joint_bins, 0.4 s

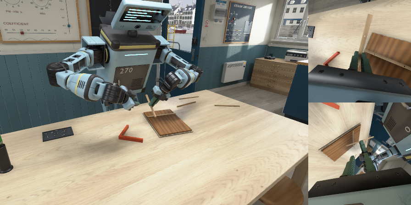R joints 101 51 -86 86 -35 81 130, 461 -180 961, -43 78 -45, -79 -7 61, 28. L joints 91 23 -78 101 100 -81 64, 366 -11 875, -44 -37 -82, 7 89 -44, 10. Torso joints 420. Base. Camera 1265 -634 1321, -76 54 -37, 57 82 3

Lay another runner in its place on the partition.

133 128 121 128 132 126 126 65 138 123 115 135 122 107 95 0 128 128 128 128
